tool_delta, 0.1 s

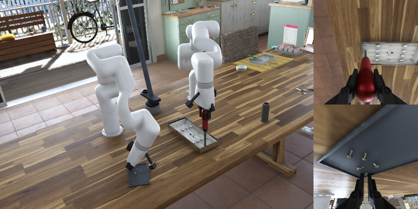R -202 887 1108, -47 86 17, -44 -6 -89, 8. L 177 705 1232, -1 100 0, -50 0 86, 35. Camera 920, -4 46 89, 100 8 0

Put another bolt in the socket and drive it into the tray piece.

R500500500500500500503 L499500503500500500465
